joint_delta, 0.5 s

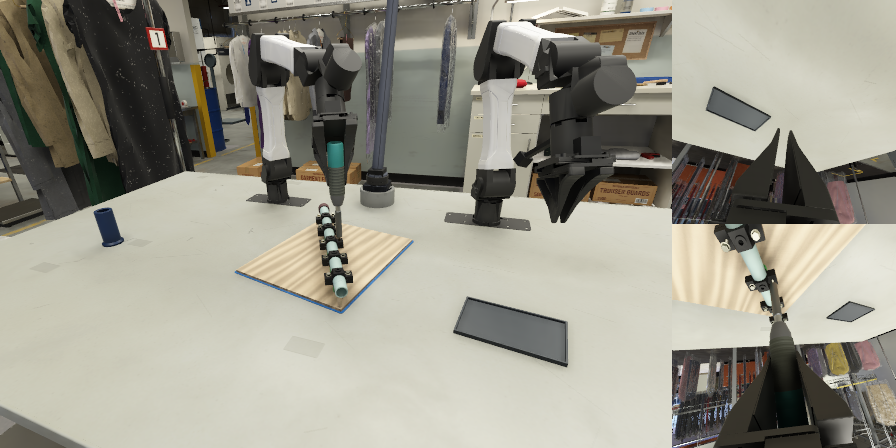R joints 54 4 97 37 109 20, 344 13 174, 64 31 -70, -44 90 0, 31. L joints -22 -14 116 53 88 -4, 312 402 128, 40 14 -91, -32 95 0, 12. Camera 971 268 381, -84 -35 -41, -37 93 -4

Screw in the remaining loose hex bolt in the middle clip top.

R499503500501498500490 L500500500500500500501
